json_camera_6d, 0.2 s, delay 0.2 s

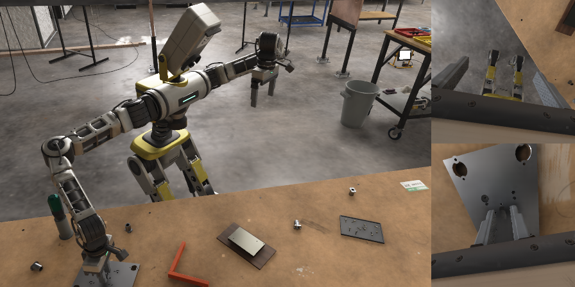R -341 403 985, -3 82 57, -10 56 -82, 25. L 174 -168 1182, -2 83 56, -62 43 -66, 110. Base. Camera 925, 2 -82 -57
{"right": {"position": [-0.341, 0.403, 0.985], "rotation": [0.995, 0.076, -0.066, -0.097, 0.562, -0.822], "gripper": 0.025}, "left": {"position": [0.174, -0.168, 1.182], "rotation": [0.786, 0.360, -0.503, -0.618, 0.434, -0.655], "gripper": 0.110}, "base": [0.000, 0.000, 0.000]}

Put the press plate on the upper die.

{"right": {"position": [-0.341, 0.406, 0.987], "rotation": [0.995, 0.076, -0.066, -0.097, 0.561, -0.822], "gripper": 0.025}, "left": {"position": [0.174, -0.168, 1.182], "rotation": [0.786, 0.360, -0.503, -0.619, 0.434, -0.655], "gripper": 0.110}, "base": [0.000, 0.000, 0.000]}
